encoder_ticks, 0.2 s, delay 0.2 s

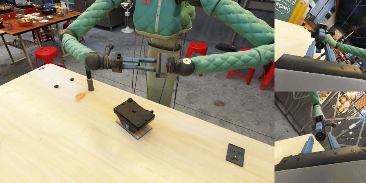R joints 52 29 -69 102 -38 50 -141, 623 160 390, -42 91 0, 46 21 86, 47. L joints 25 69 -48 128 -11 15 -79, 613 179 391, 41 -91 0, -79 -36 49, 32. Torso joints 853. Camera 1282 542 797, -70 -40 -60, -50 86 2
2640,2373,1267,3213,1613,2619,449,47,2330,2829,1500,3499,1923,2217,1153,32,853

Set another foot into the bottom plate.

2641,2374,1267,3212,1613,2621,449,46,2324,2832,1506,3501,1925,2219,1151,27,853
